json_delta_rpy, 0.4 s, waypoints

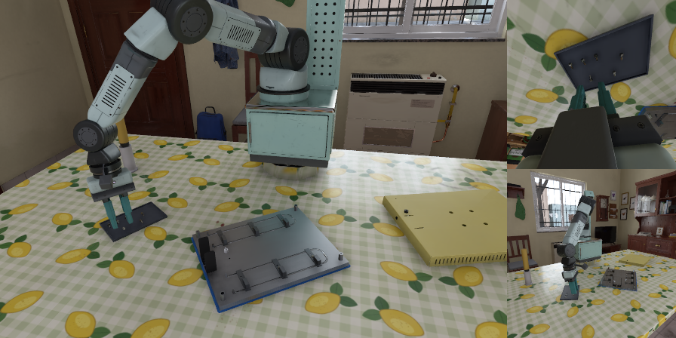R 443 -356 799, 11 12 -99, -74 67 0, 26. Camera 1001 154 1282, -85 -25 -46, -26 96 -4

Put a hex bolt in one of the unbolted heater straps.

{"arm": {"position": {"x": 0.6, "y": 0.0, "z": -5.2}, "rotation": {"roll": 0.1, "pitch": 0.2, "yaw": -0.1}}}
